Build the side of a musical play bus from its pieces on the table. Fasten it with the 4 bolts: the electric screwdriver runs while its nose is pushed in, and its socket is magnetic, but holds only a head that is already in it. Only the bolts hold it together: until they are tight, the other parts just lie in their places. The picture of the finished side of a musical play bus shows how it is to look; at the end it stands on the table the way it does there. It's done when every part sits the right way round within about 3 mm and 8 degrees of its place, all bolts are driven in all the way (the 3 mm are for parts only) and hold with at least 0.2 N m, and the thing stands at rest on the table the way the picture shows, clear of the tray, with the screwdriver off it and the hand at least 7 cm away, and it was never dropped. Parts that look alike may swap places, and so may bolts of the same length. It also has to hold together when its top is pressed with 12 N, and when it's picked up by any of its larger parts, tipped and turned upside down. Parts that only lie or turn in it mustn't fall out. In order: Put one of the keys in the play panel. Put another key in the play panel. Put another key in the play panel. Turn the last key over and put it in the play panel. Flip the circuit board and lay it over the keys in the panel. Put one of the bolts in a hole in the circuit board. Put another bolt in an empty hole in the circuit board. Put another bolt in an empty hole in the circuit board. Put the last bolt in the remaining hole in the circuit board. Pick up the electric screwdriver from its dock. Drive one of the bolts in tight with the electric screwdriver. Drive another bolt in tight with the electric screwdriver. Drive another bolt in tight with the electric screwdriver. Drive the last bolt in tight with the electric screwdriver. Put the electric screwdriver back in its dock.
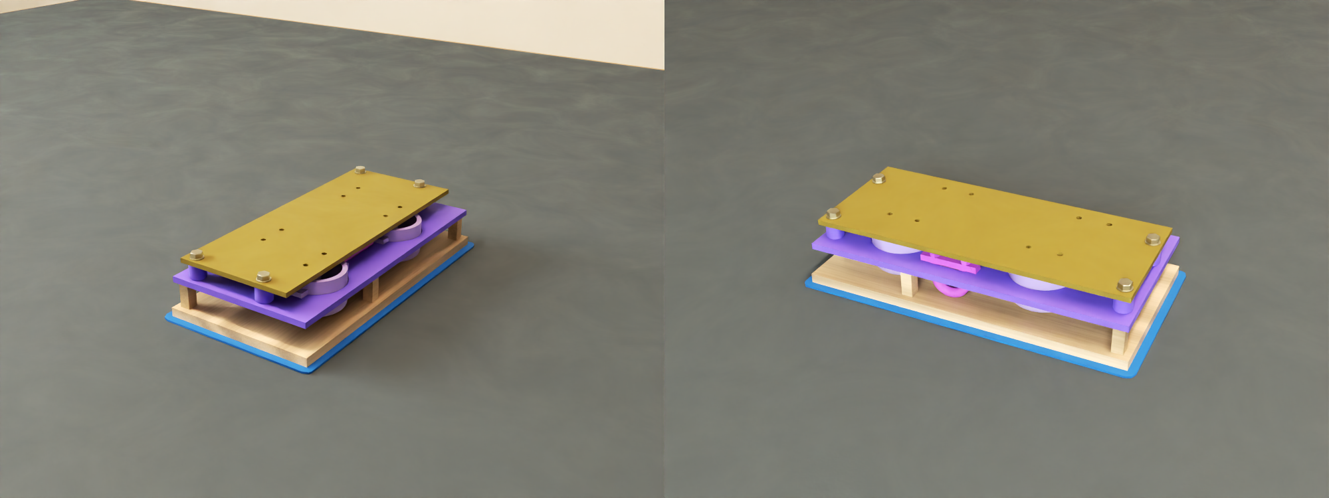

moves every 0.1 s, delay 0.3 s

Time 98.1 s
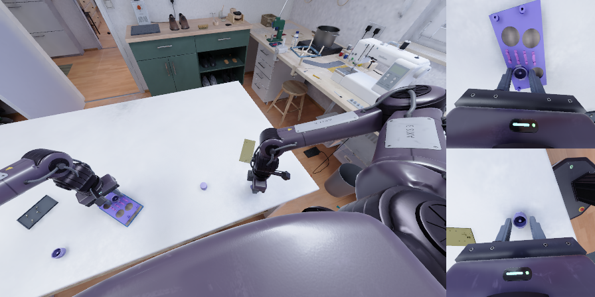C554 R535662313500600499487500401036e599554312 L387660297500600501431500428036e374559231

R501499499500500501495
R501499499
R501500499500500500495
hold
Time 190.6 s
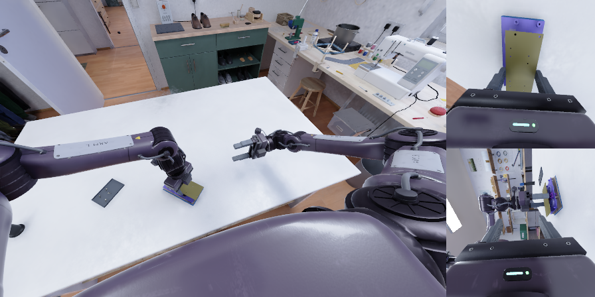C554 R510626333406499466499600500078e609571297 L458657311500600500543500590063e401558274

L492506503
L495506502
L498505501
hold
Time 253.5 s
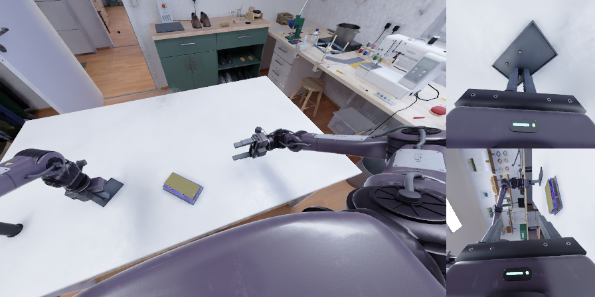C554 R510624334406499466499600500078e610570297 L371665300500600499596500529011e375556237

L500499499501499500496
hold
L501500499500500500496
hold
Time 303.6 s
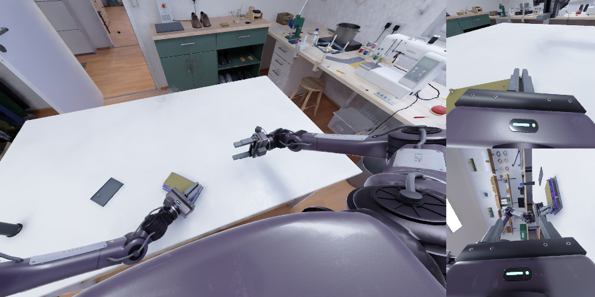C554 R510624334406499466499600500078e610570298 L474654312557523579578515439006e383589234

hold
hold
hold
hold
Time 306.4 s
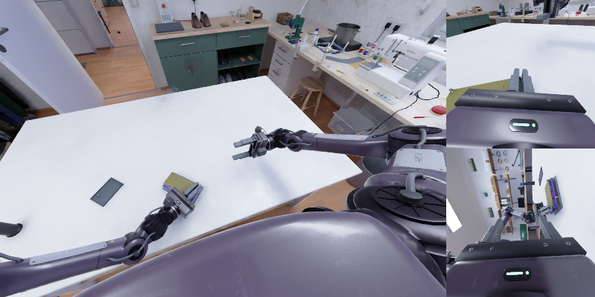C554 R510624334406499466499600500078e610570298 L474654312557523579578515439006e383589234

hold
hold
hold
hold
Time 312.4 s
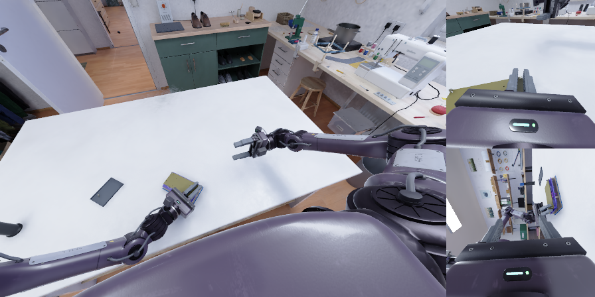C554 R510624334406499466499600500078e610570298 L474654312557523579578515439011e383588234

hold
hold
hold
hold
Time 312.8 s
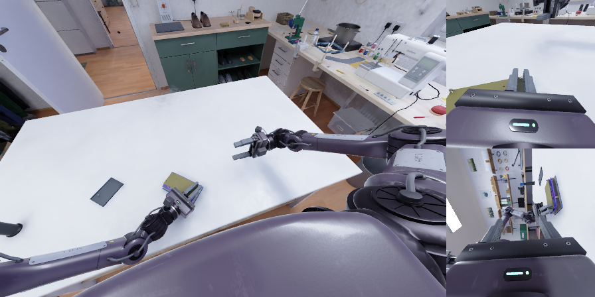C554 R510624334406499466499600500078e610570298 L474654312557523579578515439011e383588234

hold
hold
hold
hold
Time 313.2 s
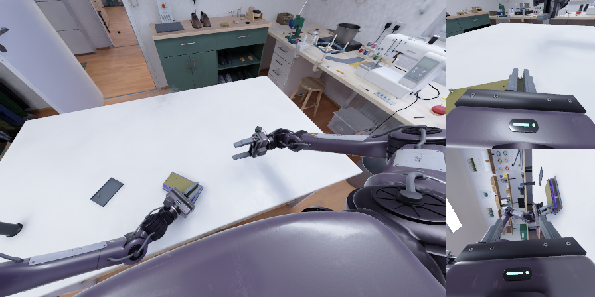C554 R510624334406499466499600500078e610570298 L474654312557523579578515439011e383588234

hold
hold
hold
hold
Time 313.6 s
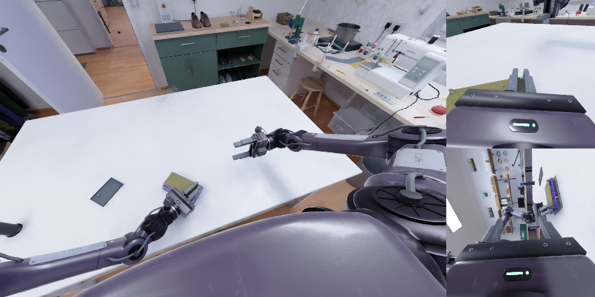C554 R510624334406499466499600500078e610570298 L474654312557523579578515439011e383588234

hold
hold
hold
hold
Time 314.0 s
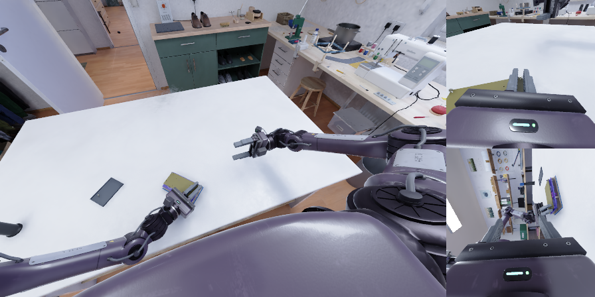C554 R510624334406499466499600500078e610570298 L474654312557523579578515439011e383588234

hold
hold
hold
hold
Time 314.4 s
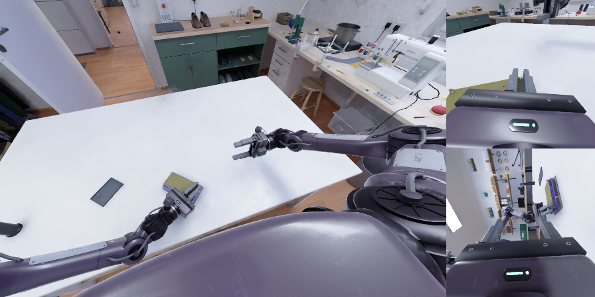C554 R510624334406499466499600500078e610570298 L474654312557523579578515439011e383588234

hold
hold
hold
hold
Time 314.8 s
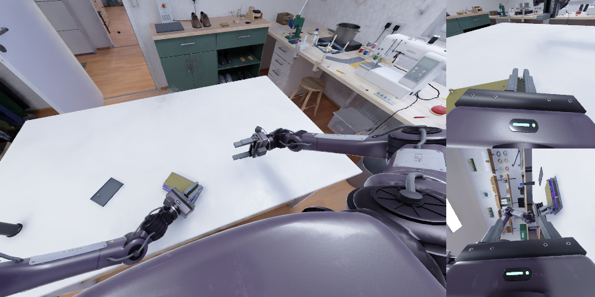C554 R510624334406499466499600500078e610570298 L474654312557523579578515439011e383588234

hold
hold
hold
hold
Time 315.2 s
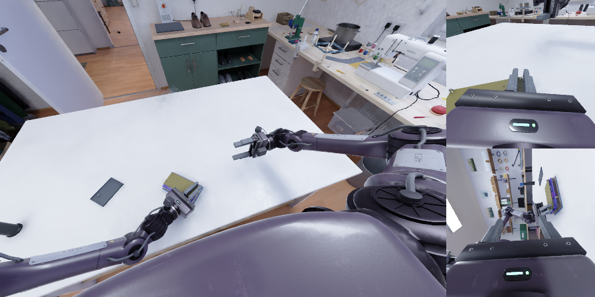C554 R510624334406499466499600500078e610570298 L474654312557523579578515439011e383588234

hold
hold
hold
hold
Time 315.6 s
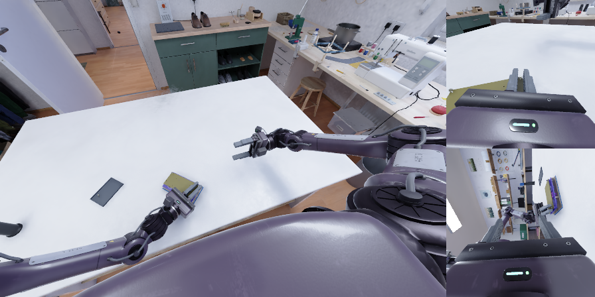C554 R510624334406499466499600500078e610570298 L474654312557523579578515439011e383588234

hold
hold
hold
hold
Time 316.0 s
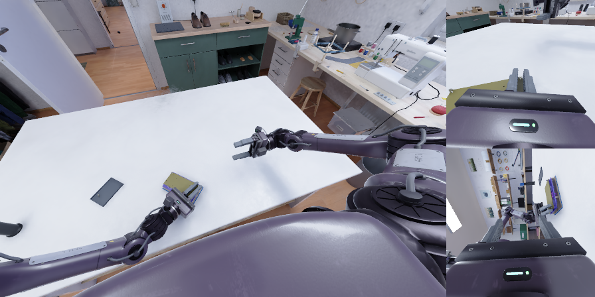C554 R510624334406499466499600500078e610570298 L474654312557523579578515439011e383588234

hold
hold
hold
hold
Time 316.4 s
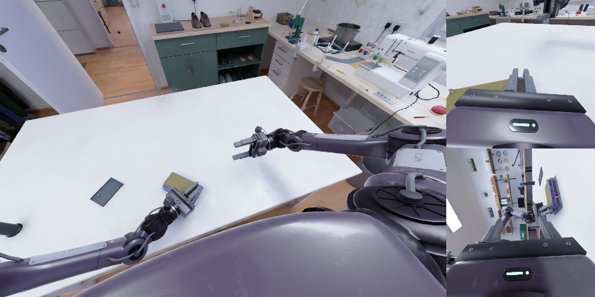C554 R510624334406499466499600500078e610570298 L474654312557523579578515439011e383588234

hold
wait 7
L499497499
L499493498
L492487497496499500500
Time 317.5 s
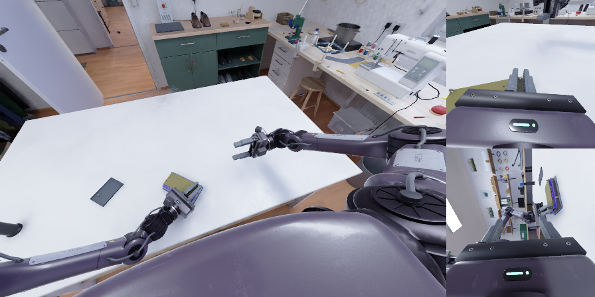C554 R510624334406499466499600500078e610570298 L474654312557523579578515439011e383588234

L482483496492497499500
L468489495486495498500
L457498494480494497500
L452503494477493496500
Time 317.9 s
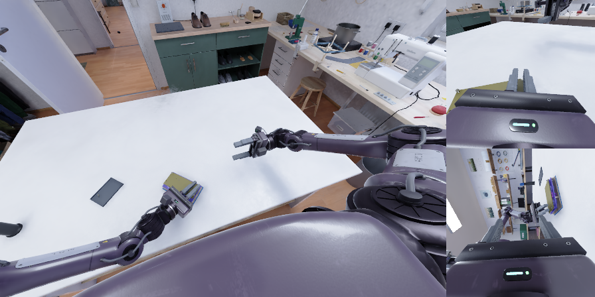C554 R510624334406499466499600500078e610570298 L472650311556527578579512439011e381586232

L451505495477492497500
L451503496477491498500
L449501496477490498500
L450501497477489498500
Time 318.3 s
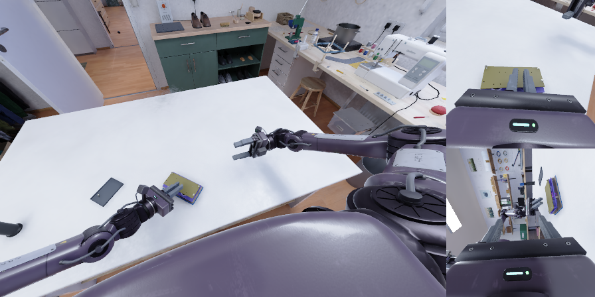C554 R510624334406499466499600500078e610570298 L453650309550547572584491447011e374571220

L450502497478487499500
L451504496478486501500e499488500
L452506494479486501500
L451505494479486502500
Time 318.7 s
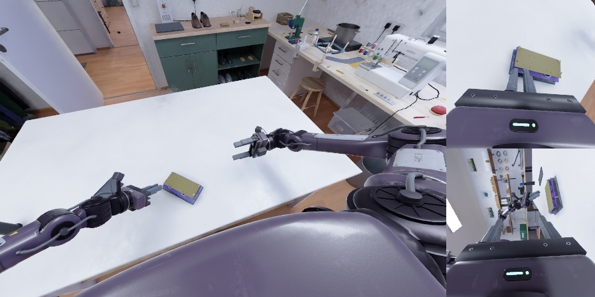C554 R510624334406499466499600500078e610570298 L431651308542569560591472469011e372561210

L450503494479485503500
L449502495481483504500
L449505494482483504500e500495522
Re500503500 L449505495482483505500
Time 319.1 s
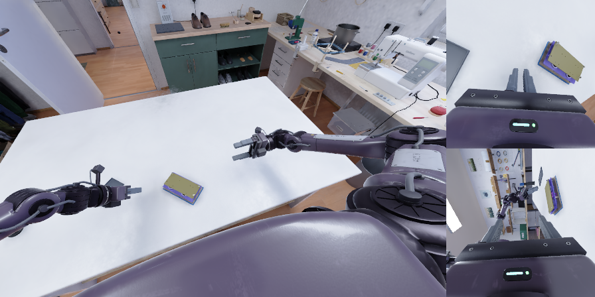C554 R510625334406499466499600500078e610570298 L408654305529586542595468500011e372558210

L448505496482482507500e502497531
L450505497483482508500
L452503499485483508500
L463506498487486507500
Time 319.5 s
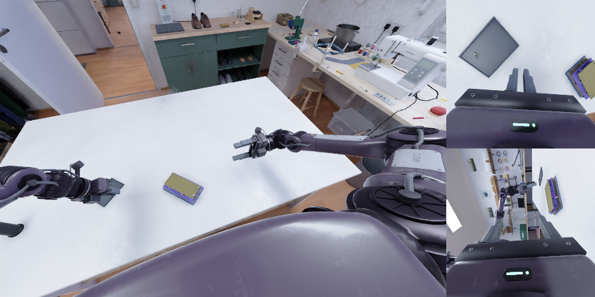C554 R510625334406500466500600500078e610570298 L385656302515596522592478533011e372557217

L475507499491490505500
L487508499495495503500
L495507499
L499504499
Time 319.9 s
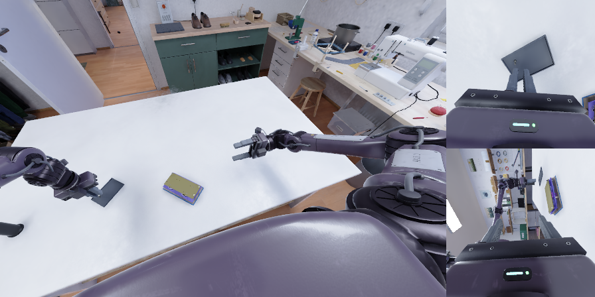C554 R510625334406500466500600500078e610570298 L367659301502600503582497557011e374557231

hold
hold
hold
hold
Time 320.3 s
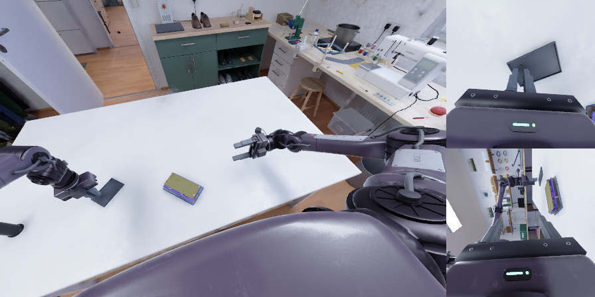C554 R510625333406500466499600500078e610570298 L364661301500600500580500559011e375558235

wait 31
L500501500
L500503500
L500506500501501500500
L499507500
L499507499500501500500
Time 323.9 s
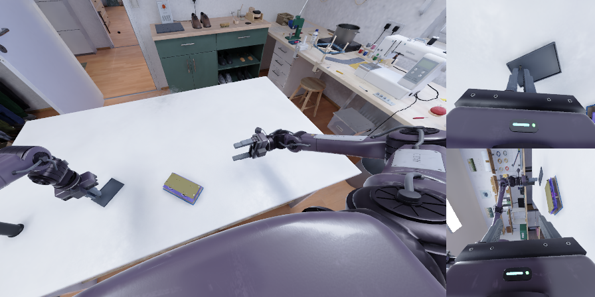C554 R510625334406499466499600500078e610570298 L364662301500600500581500559011e375558236

L500506499
L500505499
L500503499
L500501499
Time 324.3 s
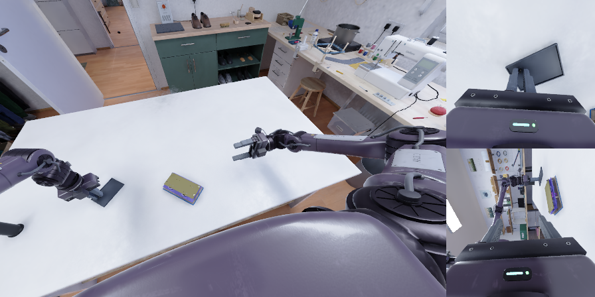C554 R510625334406500466500600500078e610570298 L364665301501600500581499558011e375560236

L500500499
L500500499
L500500499500500501496
hold
L501500499500500500496
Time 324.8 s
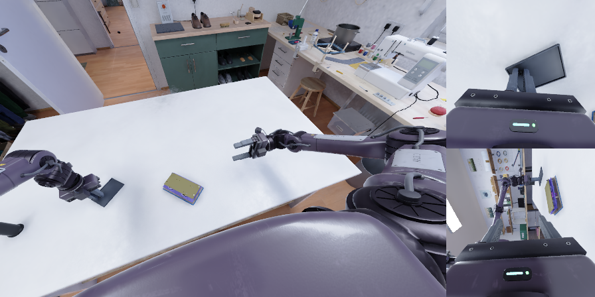C554 R510625334406499466499600500078e610570298 L363667301501600500581499558011e375560237

hold
L500500499501500500497
hold
L500500499500500500500
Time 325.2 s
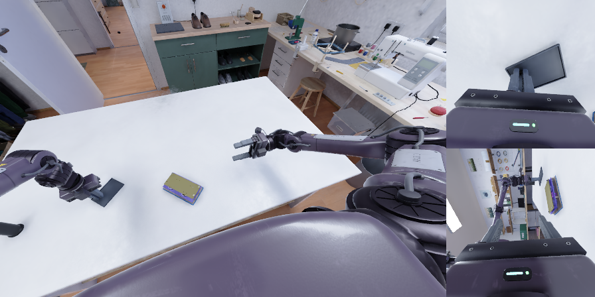C554 R510625334406499466499600500078e610570298 L363667301500600500581500558006e375560237

hold
hold
hold
hold
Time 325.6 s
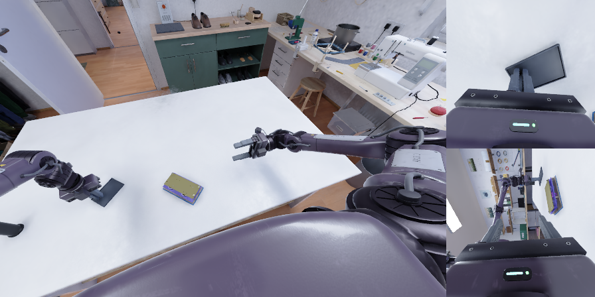C554 R510625334406499466499600500078e610570298 L363667301500600501581500558006e375561237

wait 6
L501499499
L502498499
L505498499500501499500
L509499498
L509500498500500500500
L506501498
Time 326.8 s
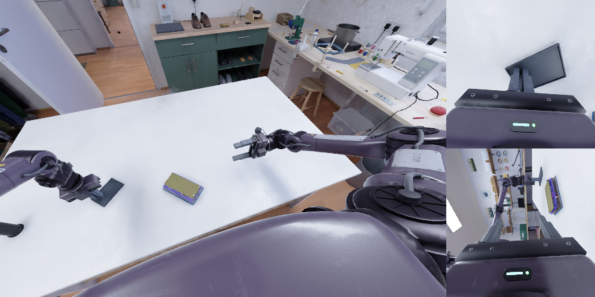C554 R510625334406499466500600500078e610570298 L364666301500600500581500558006e375560237

L502501498500500500505
L501501499500500500500
hold
hold
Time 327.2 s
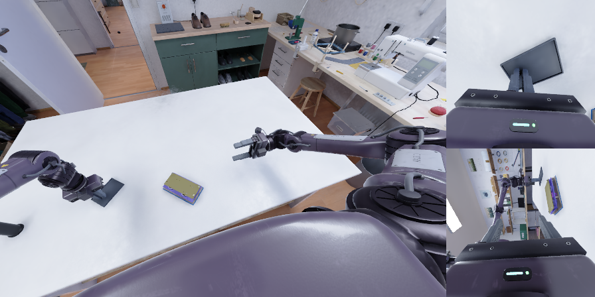C554 R510625334406499466499600500078e610570298 L367667301500600500582499557006e375560236

L500501498
hold
hold
hold
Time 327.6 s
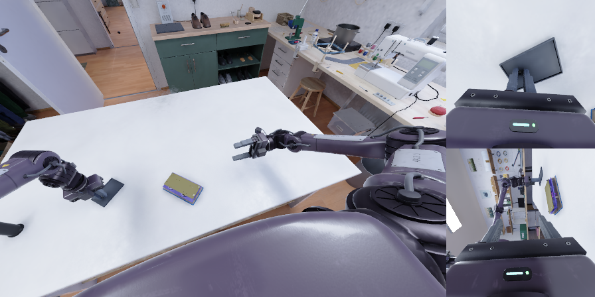C554 R510625334406499466499600500078e610570298 L367667301500600500582500558011e375561236

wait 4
L500499498
L500494499
L501489498
L502487495
L501489494
hold
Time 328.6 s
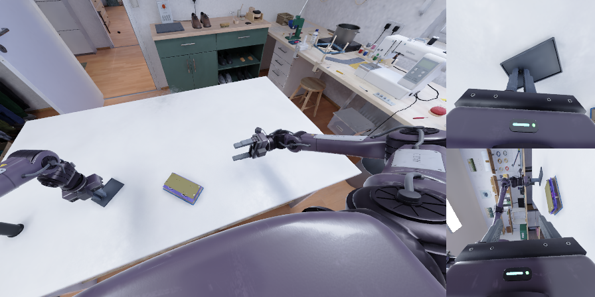C554 R510625334406499466500600500078e610570298 L367665301500600500582500557011e375560236

hold
hold
L501499499
hold
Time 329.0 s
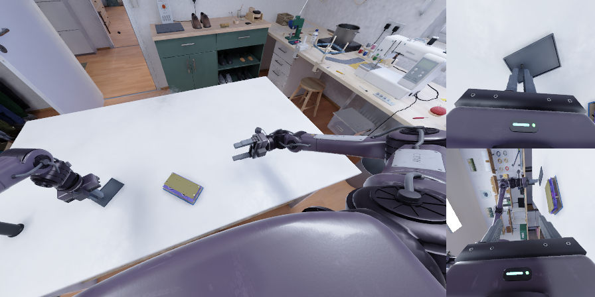C554 R510625334406499466499600500078e610570298 L367662300500600500582500558011e374558233

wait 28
L500500500
L499501502
L498503504
L497504506
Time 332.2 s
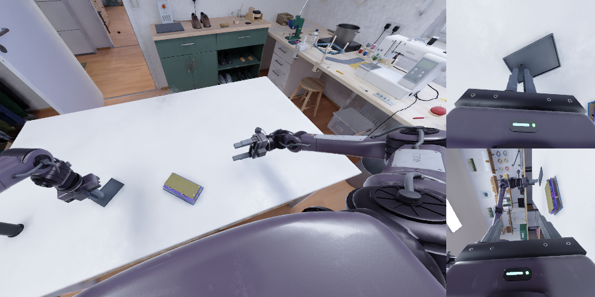C554 R510625334406499466499600500078e610570298 L368662299500600500582500558011e374558233

L497505506
L497505505
L497505503
L499504501
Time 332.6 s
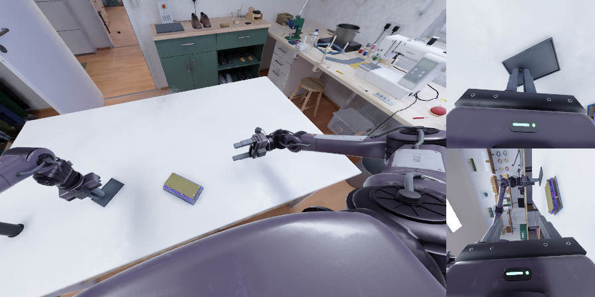C554 R510625334406500466500600500078e610570298 L367663302501600500582499557011e375559236

L500503500
L500502499
hold
hold
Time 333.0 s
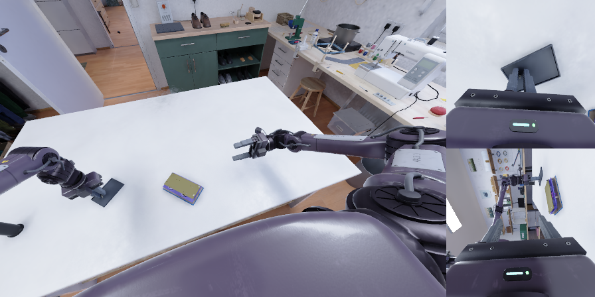C554 R510625333406499466500600500078e610570298 L365666303501600500582500558011e376561238

L500499499500499500496
hold
L501499499500500500496
hold
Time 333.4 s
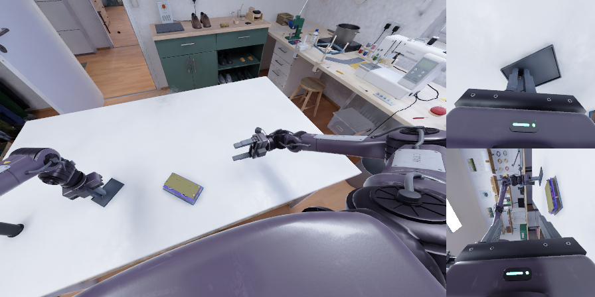C554 R510625334406499466499600500078e610570298 L365666303500600500582500558011e376561239

hold
hold
L500499499500500501497
hold
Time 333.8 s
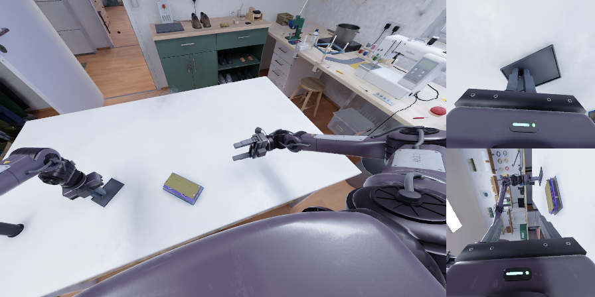C554 R510625334406499466499600500078e610570298 L365666303500600500581500558010e376561239

hold
hold
hold
hold
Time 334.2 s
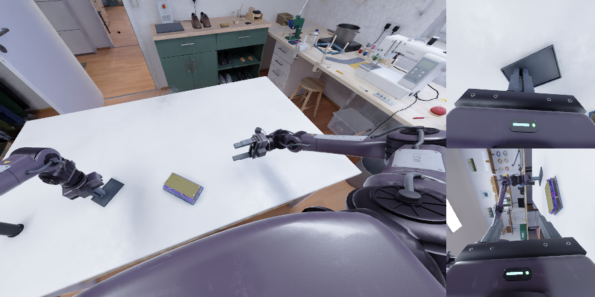C554 R510625334406499466499600500078e610570298 L365666303500600500581500558007e376561239

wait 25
L501496499
L501490499
L504480500502502498500
L512468502506506496500
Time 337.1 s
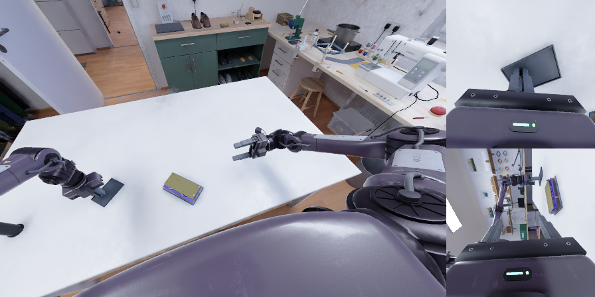C554 R510625334406499466499600500078e610570298 L365666303500600500581500558006e376561239

L524468503510512493500
L534481506514518490500
L540492507517521489500
L541495507520522489500
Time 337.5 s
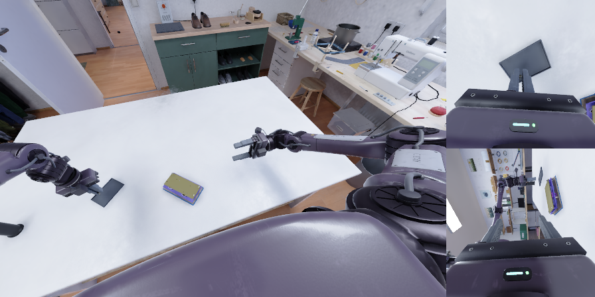C554 R510625333406499466499600500078e610570298 L369656304504600506585493552006e374557233

L540497507521522490500
L541497508522521491500e499502481
L542497508524520492500
L542496507525519493500
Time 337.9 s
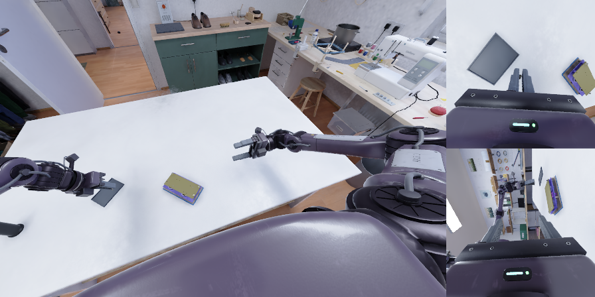C554 R510625334406499466499600500078e610570298 L386652308525593528594470518006e372557220

L541497506526517495500
L539498506527516496500
L540498506528515496500
L542498506529514497500
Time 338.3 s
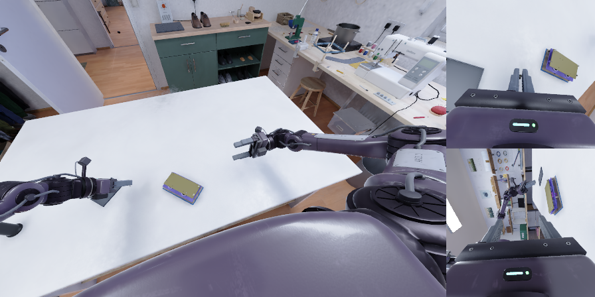C554 R510624334406499466499600500078e610570298 L404649312545575548589462477006e372558212

L543499507530512499500
L541500508530510499500
L536502507527508499500
L527504504520505499500
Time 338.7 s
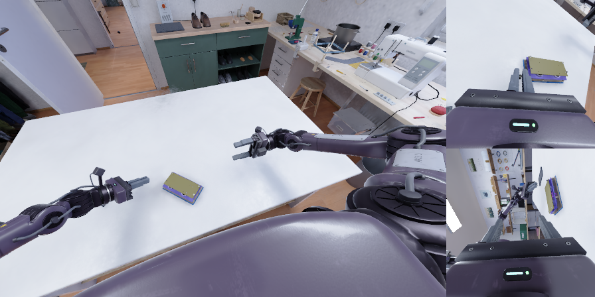C554 R510624334406500466500600500078e610570298 L423648315560549563579476443006e372563212

L516506502512503499500
L506506500505502500500
L501504498
hold
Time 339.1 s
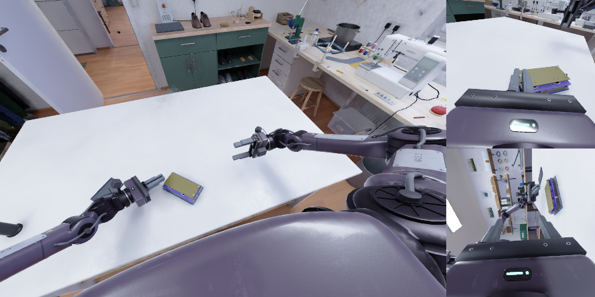C554 R510624334406500466500600500078e610570298 L436649318567525570572498431006e374573219

L500500499
hold
hold
hold
hold
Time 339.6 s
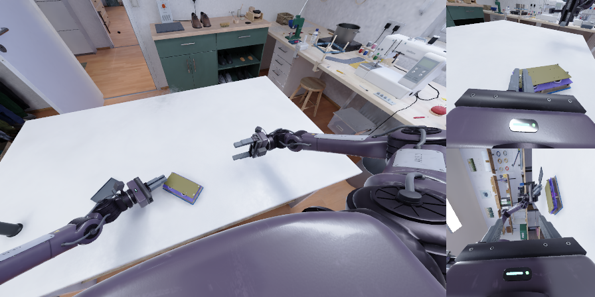C554 R510624334406499466499600500078e610570298 L437651318568523569571500430006e375575221

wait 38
L500501499
L501502499
L501503499
L501503498
L501503498
L500502498
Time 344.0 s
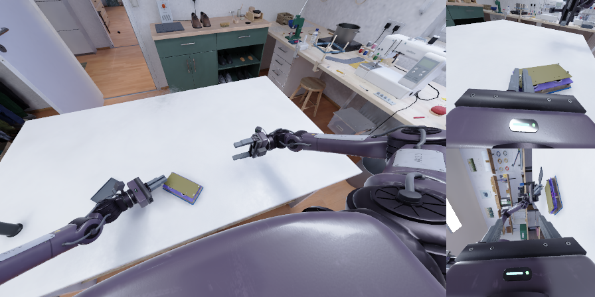C554 R510624334406499466499600500078e610570298 L437652318568523569571500430006e375576221

L500501499
L500502499
L500502500
L500501500
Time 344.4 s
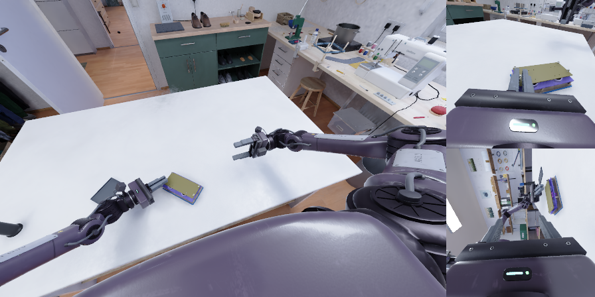C554 R510624334406499466499600500078e610570298 L437653318568523569571500430006e376577221

L500502500
hold
L499503500
hold
